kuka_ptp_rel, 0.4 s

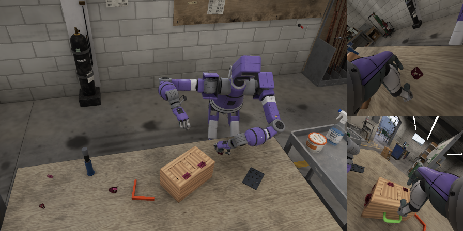R joints 144 96 -92 112 104 -53 -9, 491 -371 297, 31 14 -94, 85 40 34, 30, tips 16 16 107, 16 78 108, 6 43 75, -10 40 66. L joints 97 13 -76 85 95 -73 -52, 430 -101 39, -4 3 -100, 46 89 1, 30, tips 16 -16 107, 16 -78 107, 6 -43 74, -10 -40 66. Torso joints 344. Base. Camera 1658 -453 1386, -77 1 -64, -2 100 3

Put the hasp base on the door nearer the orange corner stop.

R: GRIP(30.1)
L: PTP_REL {A1 -2.66, A2 1.60, A3 -1.97, A4 4.57, A5 -2.58, A6 2.60, A7 1.93}
L: GRIP(30.2)
